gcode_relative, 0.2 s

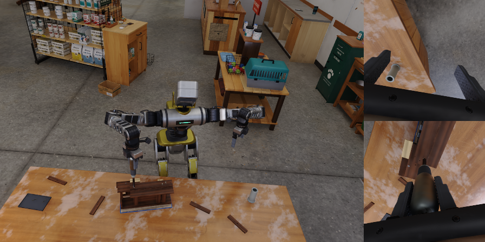R 457 -358 345, 0 -1 -100, 87 50 0, 34. L 299 301 300, 0 1 -100, -64 76 1, 110. Base. Camera 1449 -395 1346, -78 22 -58, 22 97 8

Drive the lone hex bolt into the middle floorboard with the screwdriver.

T1 G91 G1 X-0.6 Y0.8 Z-1.6 A0.0 B0.0 C0.0 S24.3
